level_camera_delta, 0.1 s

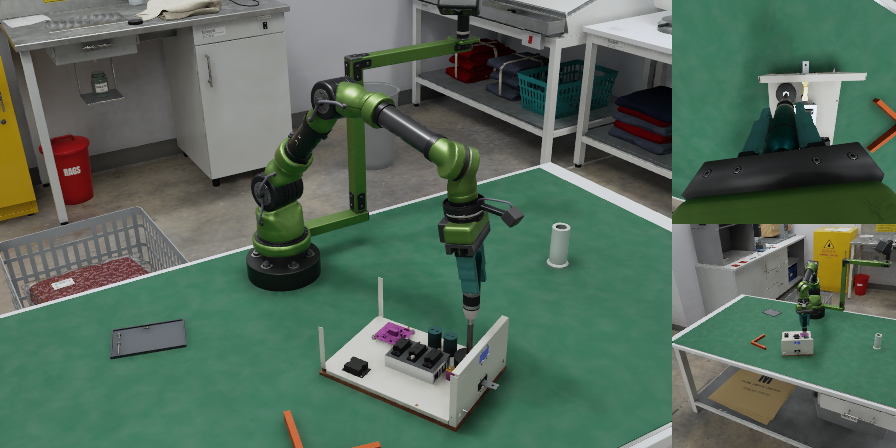R 209 702 1128, 14 99 -7, -45 0 -89, 32. Camera 905, -2 46 89, 100 4 0

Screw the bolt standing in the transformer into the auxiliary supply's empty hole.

R499502500500500500468
